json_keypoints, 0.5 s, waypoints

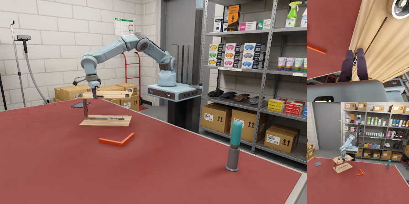R 708 38 190, -7 2 -100, -23 -97 -1, 11. Base. Camera 1221 1089 450, -66 -71 -26, -73 68 1
{"arm": {"points": [716.0, 35.1, 309.5, 711.2, 52.5, 189.9, 704.3, 22.7, 189.7]}, "base": [0.0, 0.0, 0.000]}

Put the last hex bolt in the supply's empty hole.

{"arm": {"points": [716.0, 35.1, 309.5, 710.9, 51.4, 189.8, 704.6, 24.0, 189.7]}}
